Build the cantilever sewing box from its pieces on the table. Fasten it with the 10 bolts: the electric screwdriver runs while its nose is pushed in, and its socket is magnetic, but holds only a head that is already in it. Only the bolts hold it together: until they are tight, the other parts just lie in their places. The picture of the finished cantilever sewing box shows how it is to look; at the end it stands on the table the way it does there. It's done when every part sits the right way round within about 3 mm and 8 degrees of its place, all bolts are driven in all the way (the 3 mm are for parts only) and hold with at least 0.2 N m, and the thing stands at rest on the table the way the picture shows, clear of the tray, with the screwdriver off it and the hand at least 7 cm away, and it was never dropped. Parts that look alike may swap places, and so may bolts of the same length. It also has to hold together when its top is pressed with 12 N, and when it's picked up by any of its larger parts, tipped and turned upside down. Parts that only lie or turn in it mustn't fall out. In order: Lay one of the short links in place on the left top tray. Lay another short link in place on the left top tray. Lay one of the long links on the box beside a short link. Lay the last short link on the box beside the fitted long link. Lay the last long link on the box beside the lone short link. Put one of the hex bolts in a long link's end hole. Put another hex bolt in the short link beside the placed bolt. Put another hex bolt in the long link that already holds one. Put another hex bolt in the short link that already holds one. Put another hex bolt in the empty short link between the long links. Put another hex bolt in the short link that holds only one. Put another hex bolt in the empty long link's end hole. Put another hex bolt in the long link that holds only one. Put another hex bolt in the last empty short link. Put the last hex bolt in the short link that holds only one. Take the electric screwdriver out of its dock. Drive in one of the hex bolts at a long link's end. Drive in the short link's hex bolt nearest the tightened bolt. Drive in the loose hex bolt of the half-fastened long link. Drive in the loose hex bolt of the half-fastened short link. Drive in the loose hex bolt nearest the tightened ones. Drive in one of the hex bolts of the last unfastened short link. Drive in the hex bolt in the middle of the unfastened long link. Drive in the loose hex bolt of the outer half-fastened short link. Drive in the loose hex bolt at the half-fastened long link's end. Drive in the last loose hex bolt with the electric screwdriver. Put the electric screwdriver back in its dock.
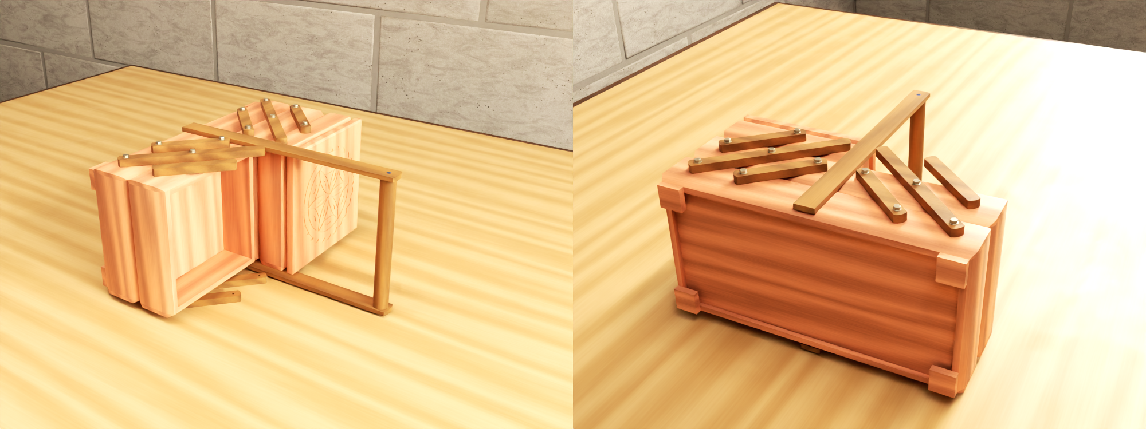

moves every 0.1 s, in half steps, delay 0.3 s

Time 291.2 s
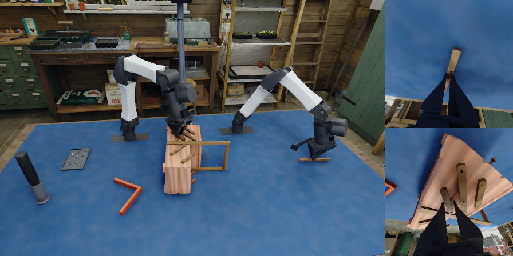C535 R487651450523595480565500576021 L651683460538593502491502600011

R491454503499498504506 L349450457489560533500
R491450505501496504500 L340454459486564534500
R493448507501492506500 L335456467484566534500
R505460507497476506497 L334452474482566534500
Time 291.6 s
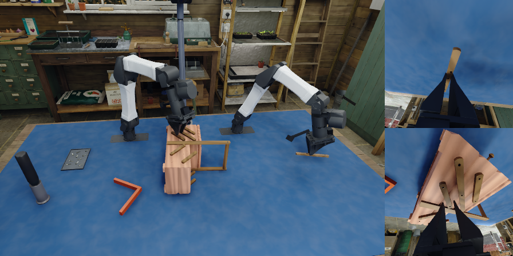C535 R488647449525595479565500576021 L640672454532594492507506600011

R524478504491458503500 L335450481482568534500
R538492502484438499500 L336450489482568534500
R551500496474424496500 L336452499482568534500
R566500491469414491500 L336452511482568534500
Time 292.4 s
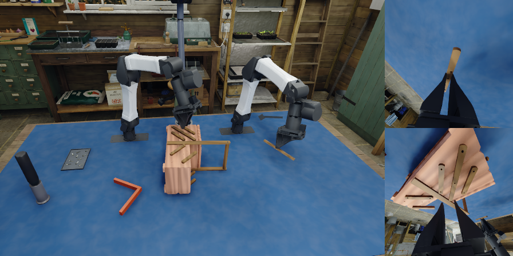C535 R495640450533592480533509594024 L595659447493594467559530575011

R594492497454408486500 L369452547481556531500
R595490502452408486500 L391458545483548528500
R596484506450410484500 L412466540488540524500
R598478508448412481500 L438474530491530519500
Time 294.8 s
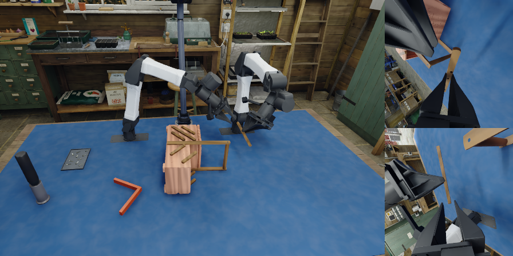C535 R550641466577563496437577495024 L559646457452581466576558530011

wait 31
R511502498
R517506497498502498500
R525514496
R531518495496504497500
R534518493
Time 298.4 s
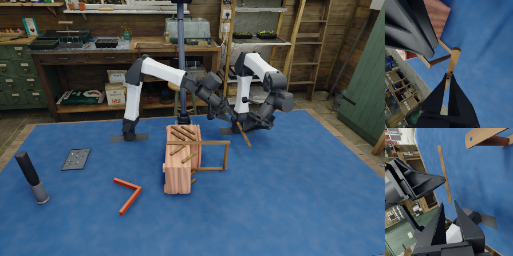C535 R550640466578563496437577494024 L559646457452581466576558530011

R532516493497506495500
R528508492
R521504493
hold
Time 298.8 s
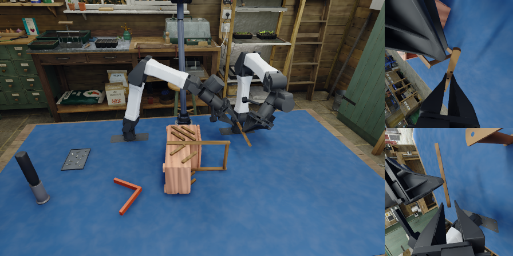C535 R554644466577564496436577494024 L559646457452581466576558530011

R511496494
hold
R507496497499502496476
hold
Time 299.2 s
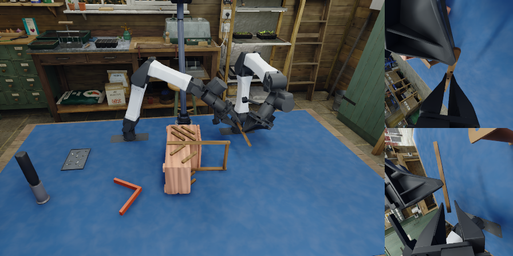C535 R557646466577563495437577494024 L559646457452581466576558530011

hold
hold
hold
hold
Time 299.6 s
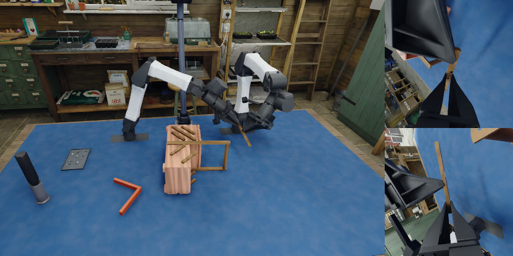C535 R557646466578562494437578494007 L559646457452581466576558530011

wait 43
L495498503500502502515
hold
hold
hold
hold
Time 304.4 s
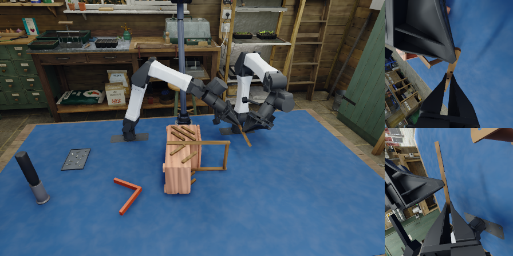C535 R557646466578562494438578494006 L559646457452581466576558530015

L497496504
L497494504
L501488506
L505480509
R491492490500506498500 L512470514
R471482479501514496500 L519460519502502502505
R452474460502530488500 L517450521503500505500
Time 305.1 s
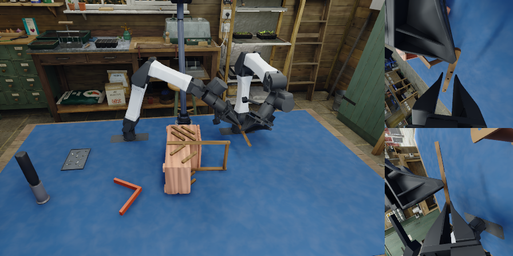C535 R557646466578562494438578494006 L560646457452581466576558530026

R441466438503546480500 L507442519507496507497
R447456416509560469500 L496442510512484514500
R463438403513568456500 L491448494518468523500
R480416401518570440500 L489460480525450533500
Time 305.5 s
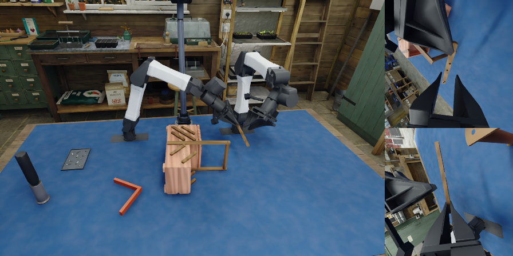C535 R554645464578562492438578497006 L563641458453581464576558530031

R495396406522568429500 L489468468532434542500
R505386412523564423500 L492470460535426546500
R510386415526560417500 L496468453534420550500
R511388419528554415500 L501468445534420552500
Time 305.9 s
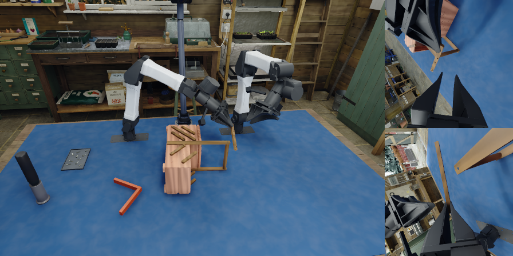C535 R547641453580553473450585516006 L564634457452579463569560539028

R508396424531550414500 L506466442534420554500
R507402434531548412500 L510468439532422552500
R505410444531546410500 L510472439530428552500
R505422456533544410500 L504484440525438545500
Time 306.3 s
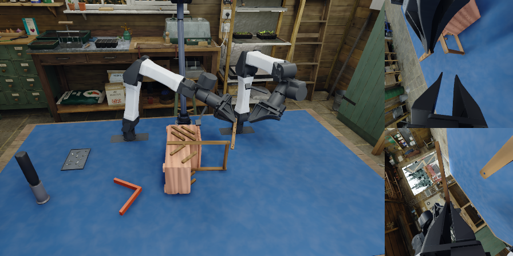C535 R547629443584533456481593533006 L563631453450576459543563565028

R508436467535540409500 L493500442521452534500
R506450475537540409500 L488510449513466522500
R507466481540538407500 L487512457
R506482489540538407500 L493512466
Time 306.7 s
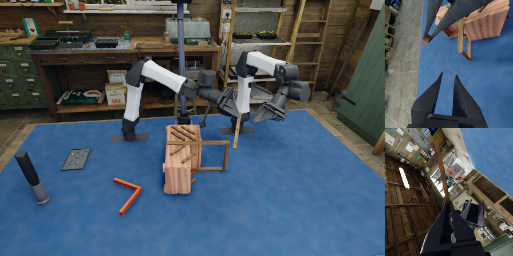C535 R549617433579507440528584546006 L565627446449572452500555583028

R503496496542538408500 L505512472
R501512504542538408500 L510510477
R500522512542540408500 L513510482
R499532516539538411500
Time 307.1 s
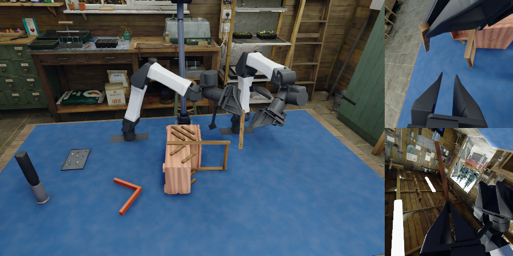C535 R551613431568491427563559551006 L562630440448570451484549586028

R497536520536536419500 L508506491
R491534519530532428500
R489530518526528439500
R488520512520522451500
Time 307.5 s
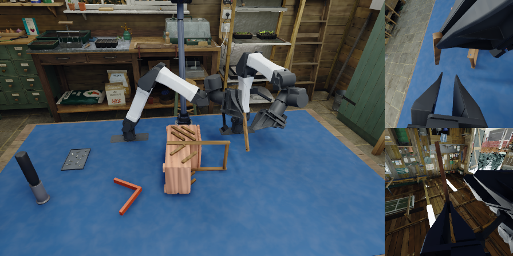C535 R554618433551484415586522547006 L563631438449569449483550585028

R489512506514518464500
hold
R494500499505508483500
hold
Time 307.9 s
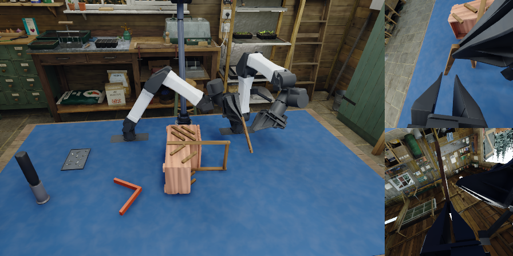C535 R554625436536485408593493537006 L563631438449569449483550585028

hold
hold
hold
hold
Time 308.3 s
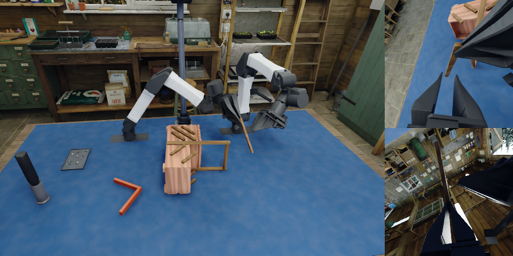C535 R553625437530485406593484533006 L563631438449569449483550585028

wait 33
L501502496
L497506493500498500500
L491510490
L486516486
L483522481498496500500
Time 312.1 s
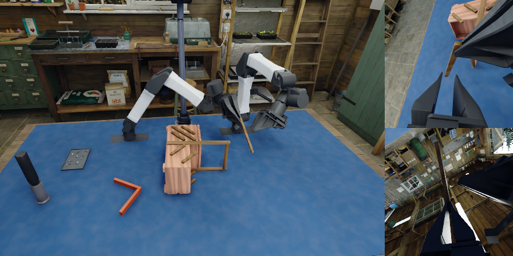C535 R553625437530485406593483532006 L563631438449569449483550585028

L486522477
L488520476
L494516477
L495512479
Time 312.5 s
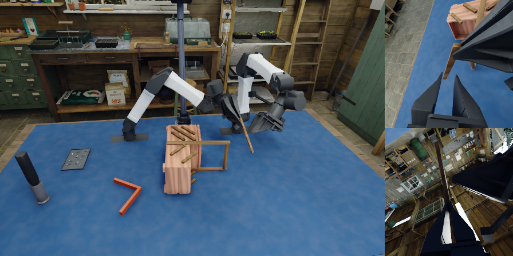C535 R553625437530485406593483532006 L560634437448569450483549586028

L499508484496494497500
hold
hold
L505500493498496498479
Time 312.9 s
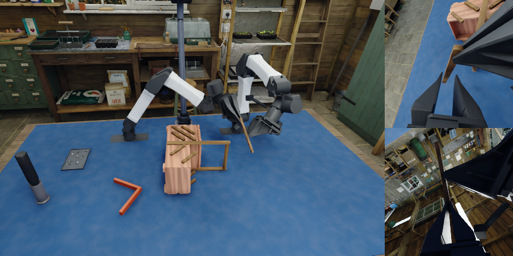C535 R553625437530485406593483532006 L558637435448569449482549585028

hold
hold
hold
hold
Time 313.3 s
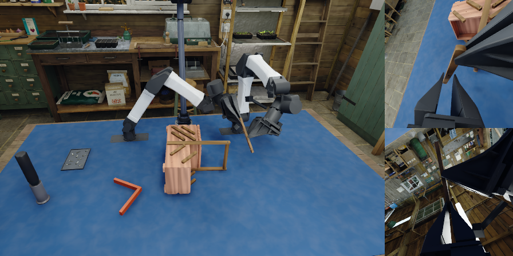C535 R553625437530485406593483532006 L558637434449569448481550585012

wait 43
R500500500501500496516
hold
hold
hold
hold
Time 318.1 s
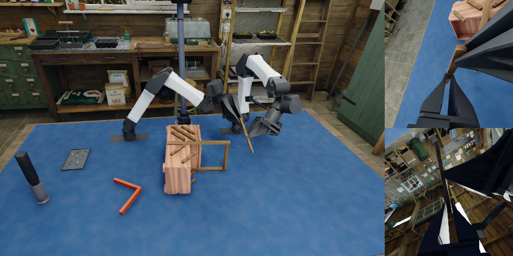C535 R553625437529485406593482532013 L558637434449569448481550585011

R500500502
R497500506
R496502513
R492504525 L505498497498500498500
R488504538 L514494490497502491500
R480502547 L520490477493508483500
R470490548499504496500 L519492448485518469500
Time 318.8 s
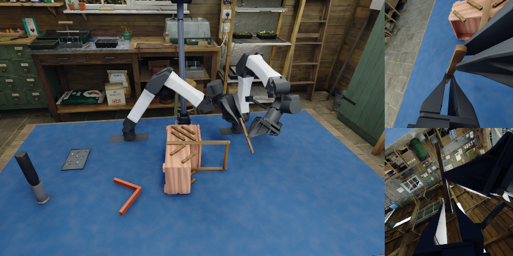C535 R553626437530485406593482533022 L558637434449569448481550585011

R459476538499506496500 L513500419475528455500
R443446513497508495500 L505508395467534444500
R427422488494508497500 L497510384460540435500
R410402469493510495500 L485508380455542430500
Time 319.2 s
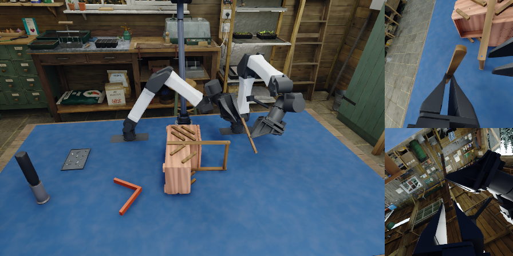C535 R551628445531485406593483534022 L560635429452569447488555583011

R399394459492510497500 L475504382451544429500
R393392458490508496500 L461502390449544429500
R393396460490506500500 L450498398449546431500
R391404460489504504500 L436492406448546433500
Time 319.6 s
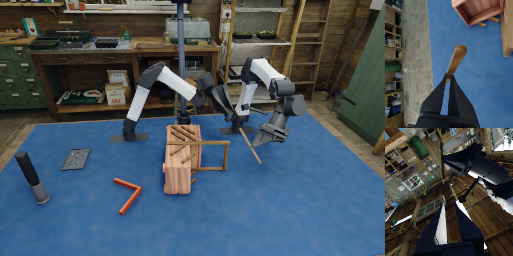C535 R540617443527482405593481530022 L557635413460571443519568571011

R391412460488504508500 L425488413448548433500
R389424459488502514500 L414486429450550435500
R390434455487500520500 L407488448452552435500
R389448449487496528500 L397494473458556434500
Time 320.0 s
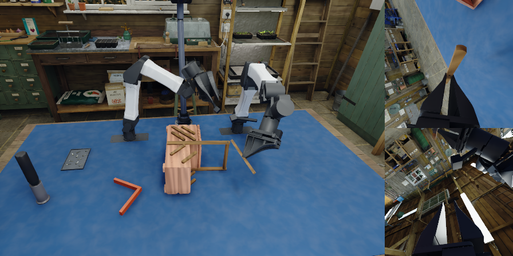C535 R523600437521477405594478526022 L547634399466568435554571546011

R394468440490490537500 L391500496466560436500
R405504427498484550500 L387504520472562435500
R418544420510480560500 L390512543480564436500
R433584418526478565500 L394524567490566436500
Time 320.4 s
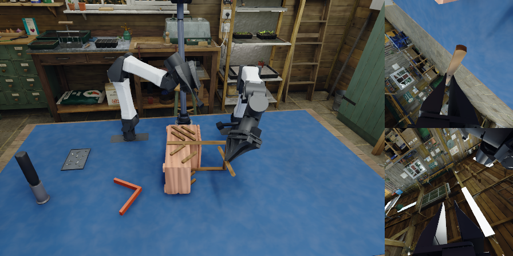C535 R503588429518471406596483523022 L530632393466563430580559514011

R439612425540478563500 L403532585497568435500
R434632436551482557500 L416540602503570436500
R421638448559486548500 L430548614507570436500
R407642464564492539500 L448552615508566440500
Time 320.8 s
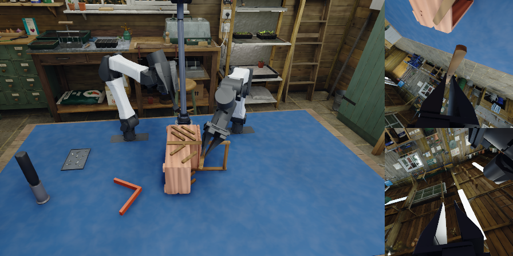C535 R487586417522473406597501523022 L512631396462563432591539484011

R397638483568496532500 L465554604507558448500
R394634503571500524500 L482552572502542462500
R391628520572506516500 L495546540498526475500
R386622538573510510500 L504530515
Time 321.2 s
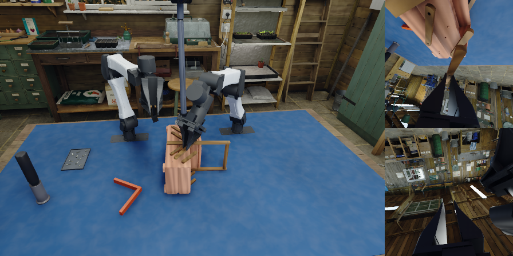C535 R471603405526503403595519526022 L496635413459574447586512450011

R381616555574514504500 L500518498
R380610573575518500500 L493508491
R386604591576522494500 L489504492
R394592604575524490500 L489502494
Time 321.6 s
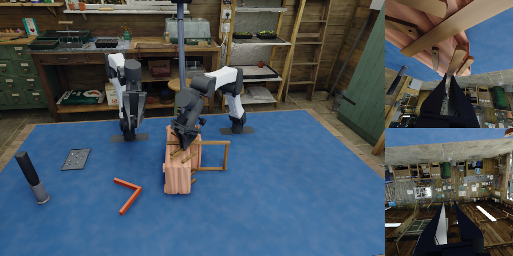C535 R453617404518532407595519525022 L494644421462581456579503438011

R404580612571524487500 L490500496
R423568611563522484500
R444556604555520485500
R465544589545516485500
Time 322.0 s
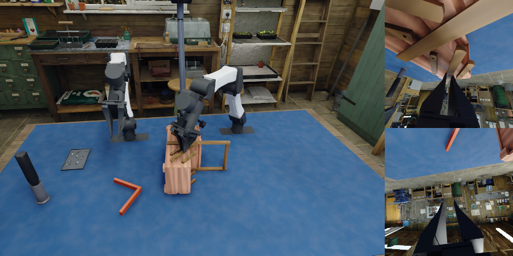C535 R434629412506559419598511516022 L493646422462581455578502438011

R478532569536512488500
R490520549
R499512530515504492500
hold
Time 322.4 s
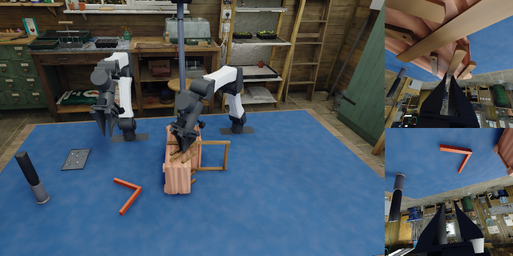C535 R424635423502574433600504507022 L493646421462580454578501438011

hold
hold
hold
hold
